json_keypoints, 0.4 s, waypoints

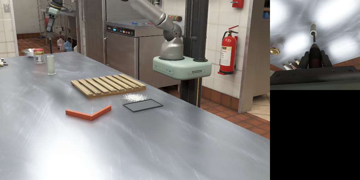R 731 -251 275, 32 -15 -94, 41 91 0, 35. Base. Camera 1147 1540 455, -46 -84 -30, -88 48 0
{"arm": {"points": [693.4, -233.1, 387.6, 719.8, -275.9, 275.2, 742.6, -225.7, 274.9]}, "base": [0.0, 0.0, 0.000]}

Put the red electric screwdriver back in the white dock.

{"arm": {"points": [697.5, -243.0, 385.5, 726.5, -280.8, 273.1, 745.1, -239.4, 273.1]}, "base": [0.0, 0.1, 0.000]}
